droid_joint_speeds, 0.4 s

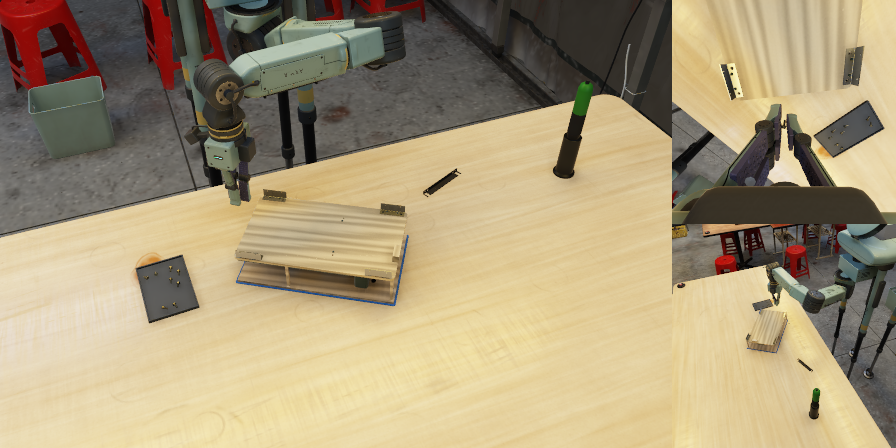R joints -38 107 78 114 71 93 51, 628 -158 888, 1 -1 -100, 78 -62 1, 6. Torso joints 572. Base. Camera 1618 -281 1713, -70 23 -68, 34 94 -3

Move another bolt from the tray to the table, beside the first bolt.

[-0.62, -0.21, -0.24, 0.43, 0.02, 0.16, 1.48, 1.00, -0.001, 0.000, 0.000, 0.000]
